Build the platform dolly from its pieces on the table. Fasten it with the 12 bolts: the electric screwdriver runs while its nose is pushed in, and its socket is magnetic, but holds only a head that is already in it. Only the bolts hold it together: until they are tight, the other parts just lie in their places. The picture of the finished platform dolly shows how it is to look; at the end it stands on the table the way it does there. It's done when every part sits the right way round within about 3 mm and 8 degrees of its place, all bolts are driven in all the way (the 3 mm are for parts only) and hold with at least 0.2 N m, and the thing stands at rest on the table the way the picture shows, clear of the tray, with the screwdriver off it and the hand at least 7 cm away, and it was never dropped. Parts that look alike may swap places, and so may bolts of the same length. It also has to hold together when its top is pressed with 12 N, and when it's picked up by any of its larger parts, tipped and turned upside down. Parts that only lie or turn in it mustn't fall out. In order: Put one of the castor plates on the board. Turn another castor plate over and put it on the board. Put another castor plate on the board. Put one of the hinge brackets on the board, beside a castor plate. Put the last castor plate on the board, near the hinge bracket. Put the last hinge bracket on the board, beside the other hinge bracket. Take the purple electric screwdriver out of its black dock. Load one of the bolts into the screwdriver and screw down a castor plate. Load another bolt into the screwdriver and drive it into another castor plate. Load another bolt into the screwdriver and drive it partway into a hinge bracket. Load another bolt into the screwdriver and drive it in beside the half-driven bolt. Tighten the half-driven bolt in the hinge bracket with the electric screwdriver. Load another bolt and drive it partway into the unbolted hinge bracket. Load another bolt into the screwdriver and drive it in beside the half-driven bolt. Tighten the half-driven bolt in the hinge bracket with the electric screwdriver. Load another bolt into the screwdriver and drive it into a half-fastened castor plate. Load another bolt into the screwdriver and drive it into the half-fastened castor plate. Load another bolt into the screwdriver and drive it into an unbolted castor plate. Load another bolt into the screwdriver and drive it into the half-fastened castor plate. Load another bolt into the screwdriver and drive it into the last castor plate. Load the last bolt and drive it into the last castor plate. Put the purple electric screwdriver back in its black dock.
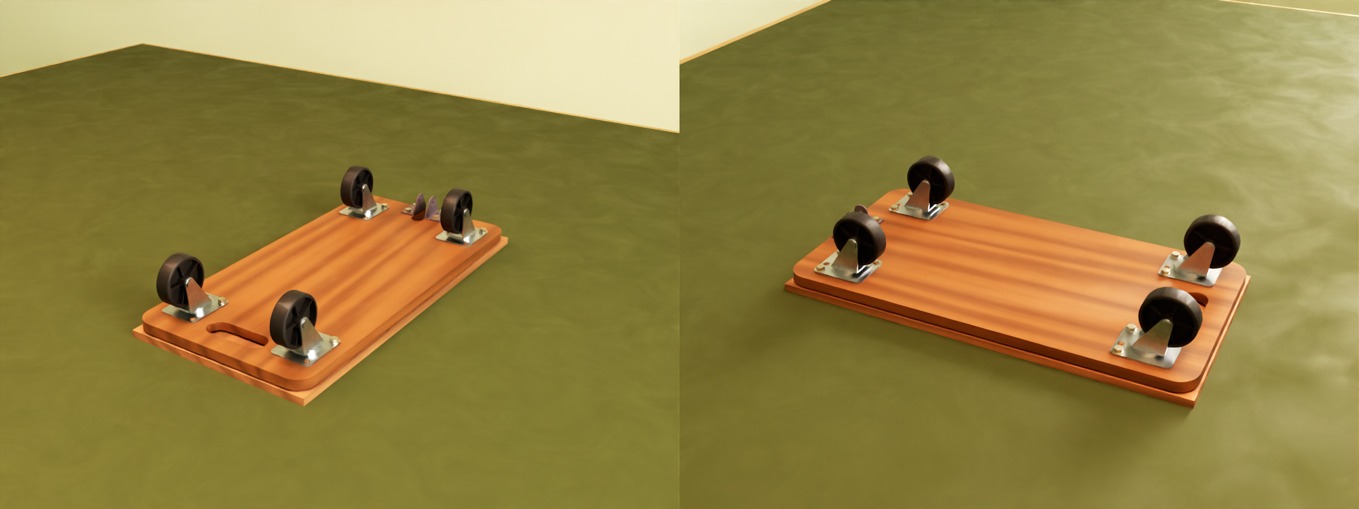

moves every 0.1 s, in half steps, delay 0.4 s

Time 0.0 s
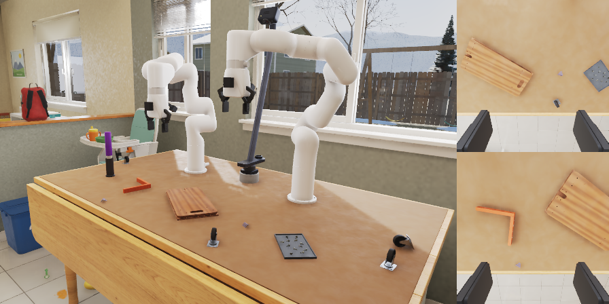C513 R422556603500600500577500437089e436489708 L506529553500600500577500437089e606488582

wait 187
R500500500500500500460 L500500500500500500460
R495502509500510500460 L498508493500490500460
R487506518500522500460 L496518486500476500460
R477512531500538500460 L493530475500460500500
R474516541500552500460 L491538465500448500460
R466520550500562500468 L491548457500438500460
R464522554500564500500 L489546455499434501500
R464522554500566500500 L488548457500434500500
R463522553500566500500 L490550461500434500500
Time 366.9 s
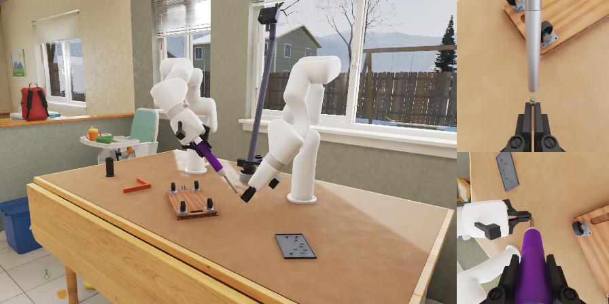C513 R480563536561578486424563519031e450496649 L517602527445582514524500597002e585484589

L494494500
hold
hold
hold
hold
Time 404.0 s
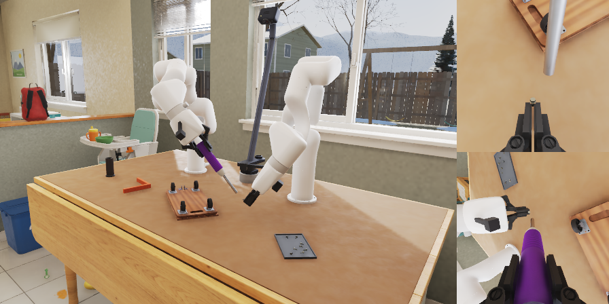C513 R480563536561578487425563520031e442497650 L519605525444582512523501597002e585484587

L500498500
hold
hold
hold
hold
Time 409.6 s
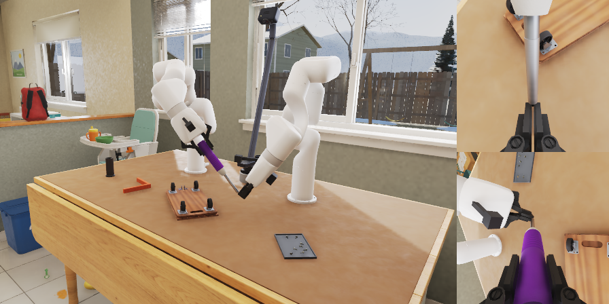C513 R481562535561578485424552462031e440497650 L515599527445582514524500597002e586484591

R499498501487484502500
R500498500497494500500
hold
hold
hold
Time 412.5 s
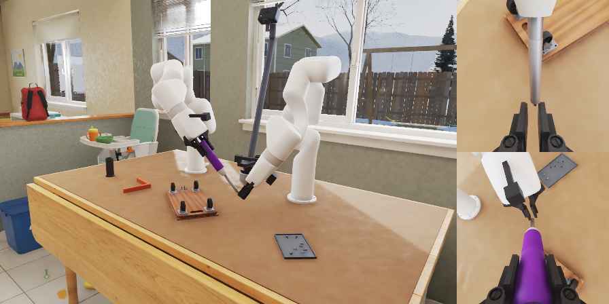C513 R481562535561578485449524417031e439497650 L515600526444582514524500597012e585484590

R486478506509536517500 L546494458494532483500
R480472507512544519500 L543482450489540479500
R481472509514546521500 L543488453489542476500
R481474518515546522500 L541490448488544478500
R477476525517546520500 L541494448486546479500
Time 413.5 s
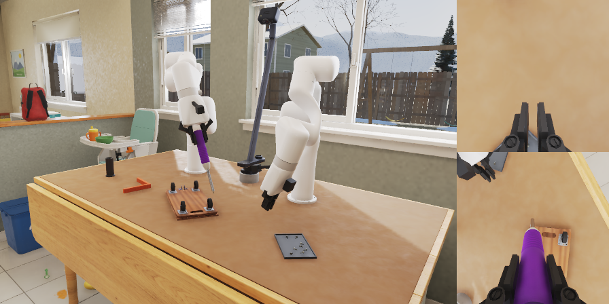C513 R473553542522595476406514469031e450489663 L537603507479595521572501570010e579484577

R466502594519532509500 L540522447478542488500
R466506596516526506500 L532532459481534491500
R469504596514520505500 L520540472486526495500
R472502596511516502500 L511540485491514498500
R469504594509512502500 L503534494494504500500
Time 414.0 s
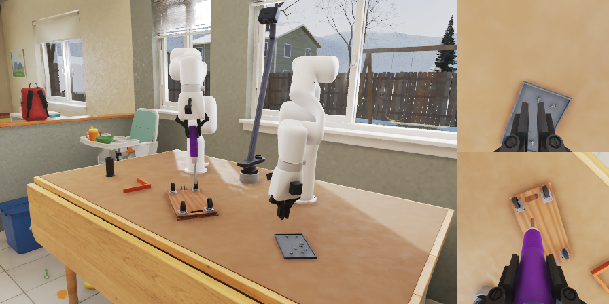C513 R464552562504599490400505507031e455485675 L548606492497600507594500535010e577486571

R472504593507508501500 L499522501
R474502598506506500500 L499510501
R479512583504506501500
R483526560 L500500500
R492542536
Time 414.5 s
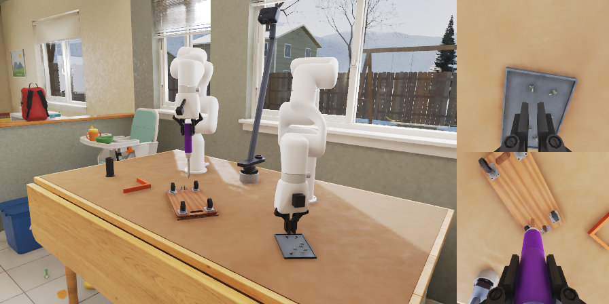C513 R456553588500600499402501522031e462485695 L551615488500600500597500523010e575487565

R494546516
R497546506503500500500
R499538501
R500522500
R500508500
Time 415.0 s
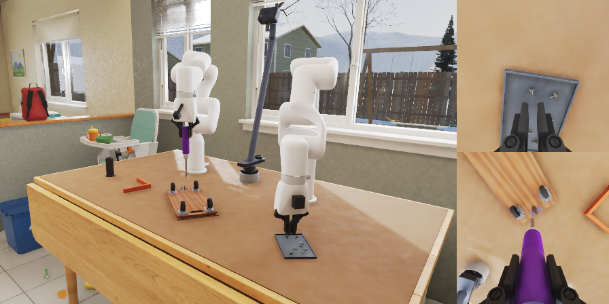C513 R452562602500600500403500524031e466487708 L551615488500600500597500523010e574487565

hold
hold
hold
hold
hold
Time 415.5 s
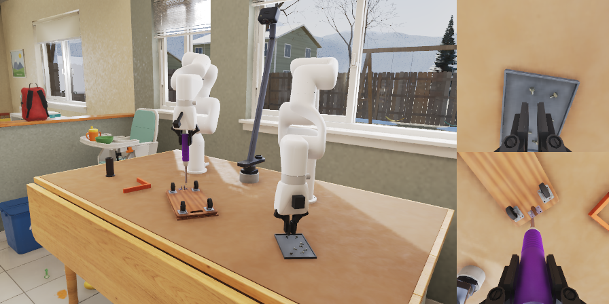C513 R452568603500600501403500525031e465487706 L551615488500600500597500523010e575487565

hold
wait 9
R500502497
R498510496
R497514494
R497512497
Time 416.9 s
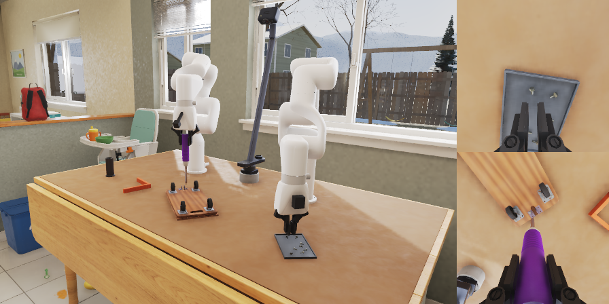C513 R452568603500600501403500525031e465487706 L551615488500600500597500523010e575487565

R499508499
R500506500
R501504499
hold
hold
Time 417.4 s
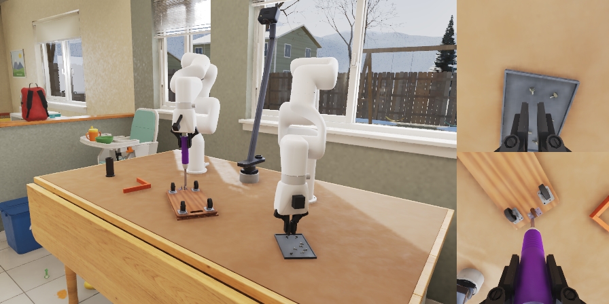C513 R452571602500600501403500525031e465486705 L551615488500600500597500523010e575487565

hold
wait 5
R500500503
R500498503
hold
R501498501
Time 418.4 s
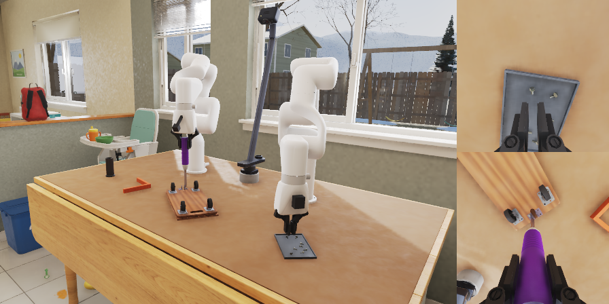C513 R452571601500600501403499525031e465486704 L551615488500600500597500523010e574487565

hold
R501498501
hold
R497500500
hold
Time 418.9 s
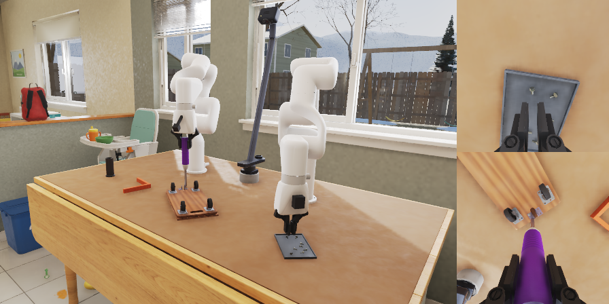C513 R452571602500600501403500525031e465486705 L551615488500600500597500523010e574487565

R497500497
R500500497
R503500497
hold
R503500500
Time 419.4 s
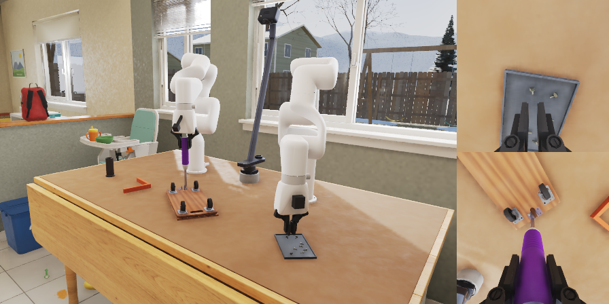C513 R452571602500600501403500525031e465486705 L551615488500600500597500523010e575487565

R501500501
hold
R499500501
hold
hold
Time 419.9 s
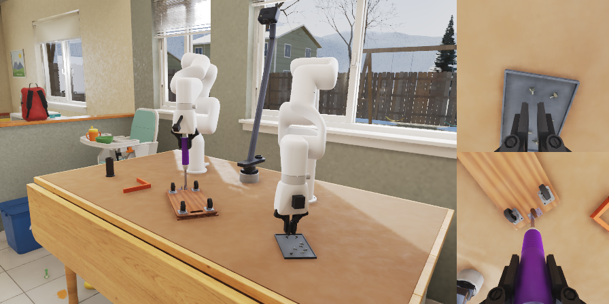C513 R452571602500600501403499525031e465486705 L551615488500600500597500523010e574487565

hold
hold
hold
hold
hold
hold
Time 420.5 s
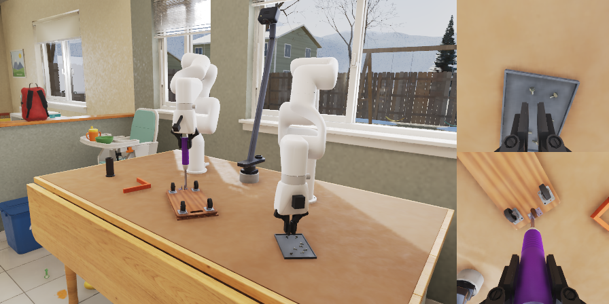C513 R452571602500600501403500525031e465486705 L551615488500600500597500523010e574487565

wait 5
R500498500
R501498501
R503498500
R503498500
R503498500
hold
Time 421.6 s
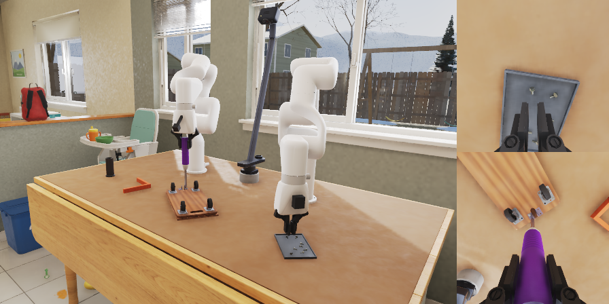C513 R452571602500600501403500525031e465486705 L551615488500600500597500523010e574487565

hold
R501500499
R500500497
R499500499
R497498500
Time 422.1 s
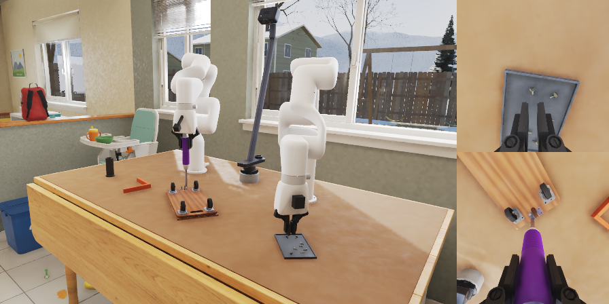C513 R453571602500600501403500525031e465486705 L551615488500600500597500523010e574487565

R496498502
hold
R500500503
R501500501
R501500499
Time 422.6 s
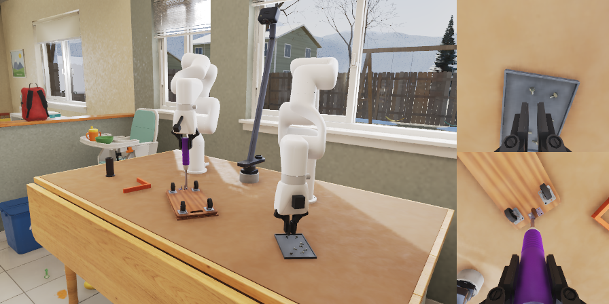C513 R452572602500600501403500525031e465486705 L551615488500600500597500523010e574487565

hold
hold
R500498500
hold
hold
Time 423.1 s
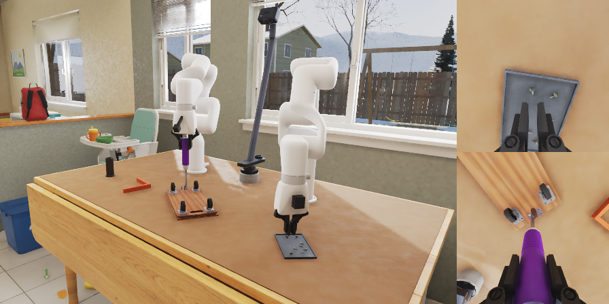C513 R452572602500600501403500525031e465486705 L551615488500600500597500523010e574487565

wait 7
R499500499
hold
R499500499
hold
R499500499
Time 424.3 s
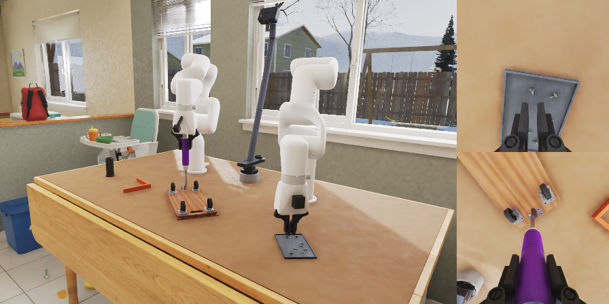C513 R452572602500600501403500525031e465486705 L551615488500600500597500523010e574487565

R501502499
hold
R503500500
R503500503
R500500503
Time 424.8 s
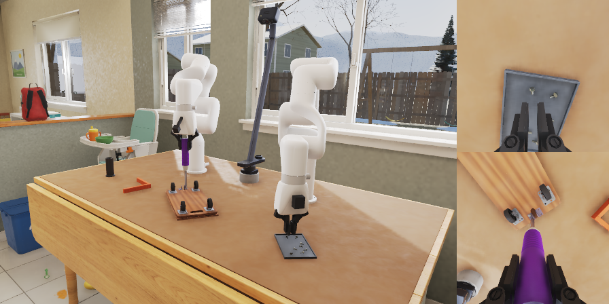C513 R452572602500600502403500525031e465486704 L551615488500600500597500523010e575487565

R500500503
R499500501
R497500500
hold
R500498500
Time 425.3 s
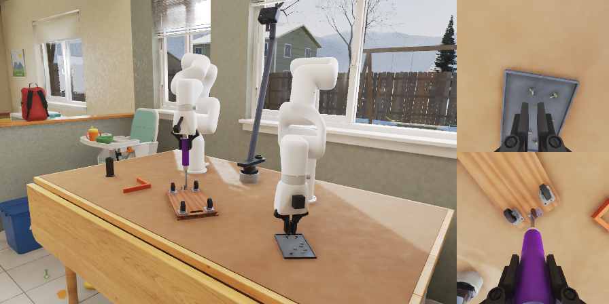C513 R452572602500600501403499524031e465486705 L551615488500600500597500523010e575487565

hold
hold
hold
hold
hold
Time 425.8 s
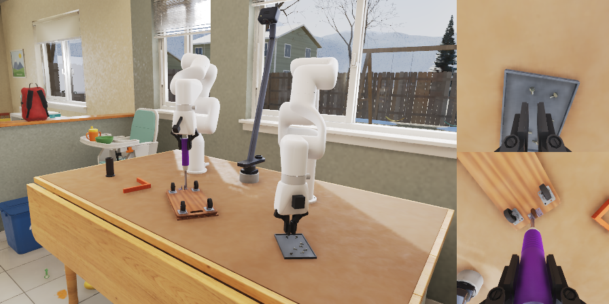C513 R452572602500600501403500525031e465486705 L551615488500600500597500523010e574487565

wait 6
R500500500
R500504500
R501508501
R500510503
R500510503
R500508503
hold
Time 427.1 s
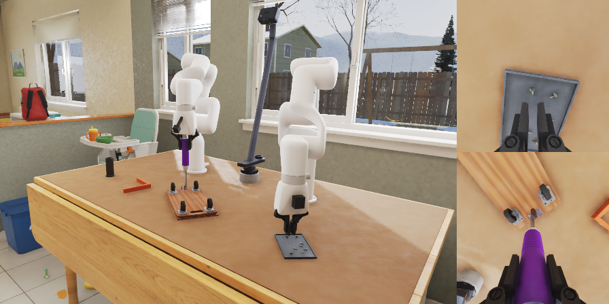C513 R452573602500600501403500525031e465486704 L551615488500600500597500523010e574487565

hold
R500508503
hold
hold
R500508503
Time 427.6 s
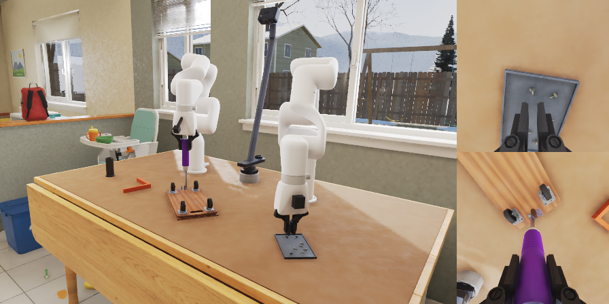C513 R452573602500600501403500525031e465486704 L551615488500600500597500523010e574487565

R500510503
hold
hold
hold
hold
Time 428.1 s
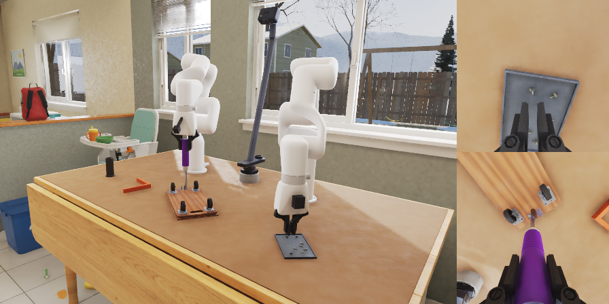C513 R452573602500600501403500525031e465486704 L551615488500600500597500523010e574487565

R500510503
L497508500
L497518500
L499522501
L500516500
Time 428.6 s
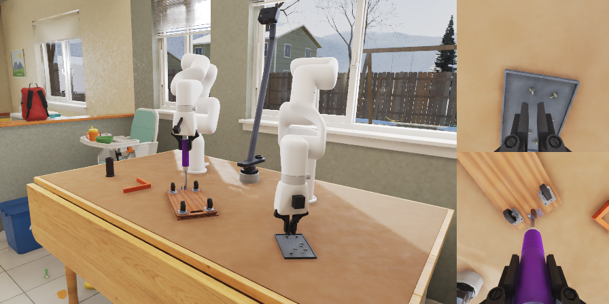C513 R452573602500600501403500525031e465486704 L551615488500600500597500523010e574487565

R500510503 L500512500
L500508500
L501506499
L500506500
L500506500
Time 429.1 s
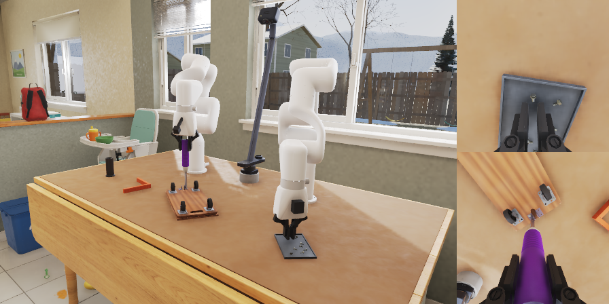C513 R452574602500600501403500525031e465486704 L551620488500600500597500523010e573488561

L500506500
R500510503
hold
hold
hold
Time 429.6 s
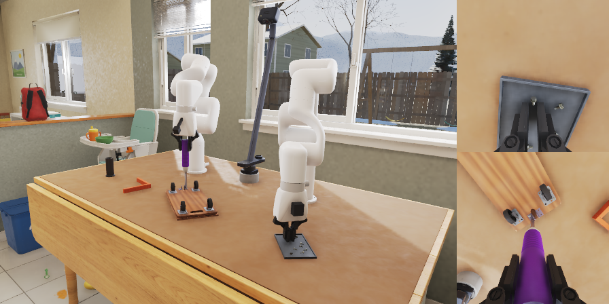C513 R452574602500600501403500525031e465486704 L551621488500600500597500523010e572489560

hold
hold
hold
hold
hold
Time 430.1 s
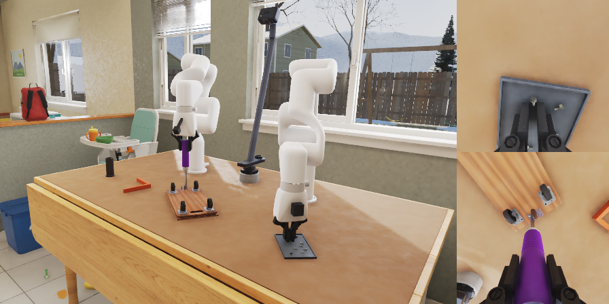C513 R452574602500600501403500524031e465486704 L551621488500600500597500523010e572489560

hold
L501500501
L501498501
hold
L499500501
L499502501
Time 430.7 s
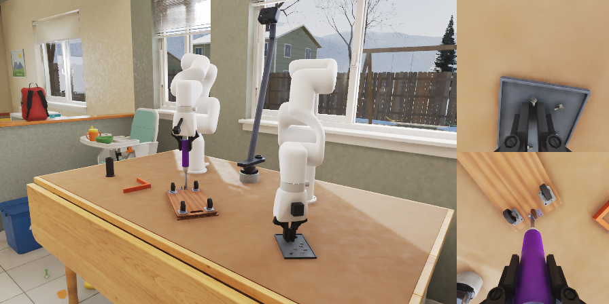C513 R452574602500600501403500524031e465486704 L551621488500600500597500523010e572489560

hold
hold
hold
hold
hold
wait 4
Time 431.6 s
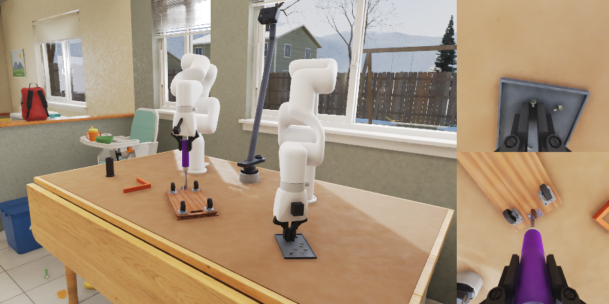C513 R452574602500600501403500524031e465486704 L551621489500600500597500523010e573489560

L500502500
L500504500
hold
L500504500500500500495
L500504500500500500495
L500504500500500500495
hold
L500504500500500500494
hold
L500502500
L500498500
L500492500
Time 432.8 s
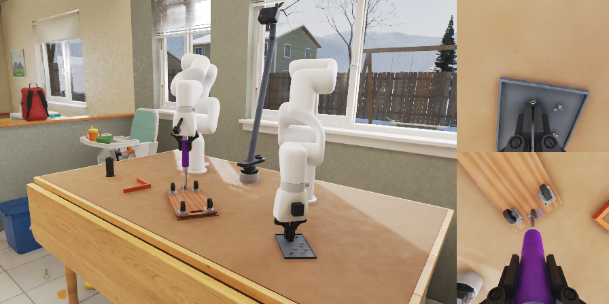C513 R452574602500600501403500525031e465486704 L551621488500600500597500523003e572489560

L500486500
L501488499
L501494499
hold
L500498500
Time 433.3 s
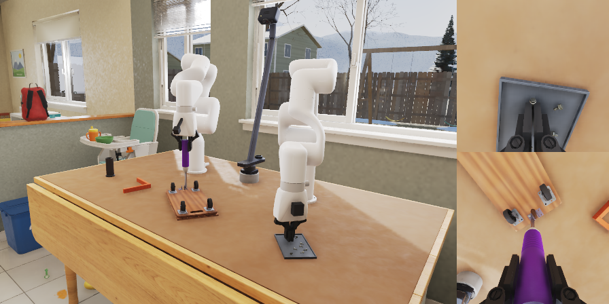C513 R452574602500600501403500524031e465486704 L551620488500600500597500523002e573488561

hold
hold
hold
hold
hold
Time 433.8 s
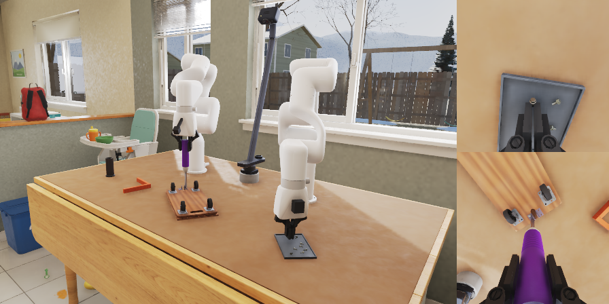C513 R452574602500600501403500525031e465486704 L551619488500600500597500523002e573488562

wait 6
R498506509499500499500
R494500513497500497500
R487500523493500496500
R482502535488502492500
R475504542484502491500
R472508542482500490500
R474510541482500490500
R476514541482500490500
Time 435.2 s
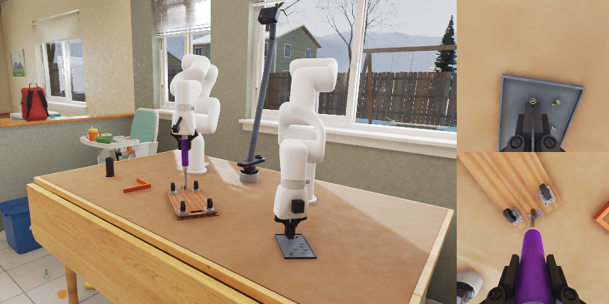C513 R450573605503600495403504524031e467489713 L551619488500600500597500523002e573488562

R479518541482502490500
R478520542481502488500
R479522541481500488500
R482522535482500490500
R488512522488500492500
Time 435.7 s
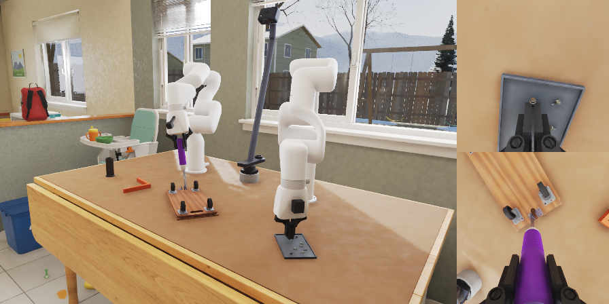C513 R444575615516595474405522521031e470499732 L551619488500600500597500523002e573488562

R496498507494500495500e498514514
R500484497
R500470494
R505468486506500503500
R514476475515502508500
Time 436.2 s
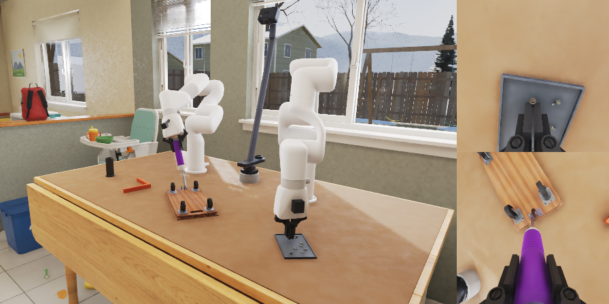C513 R440579623525587457408535517031e473510743 L551619488500600500597500523002e573488562

R522478461522502512500
R529476448526502516500
R531478442528502517500
R534482442531500517500
R533486443528498517500
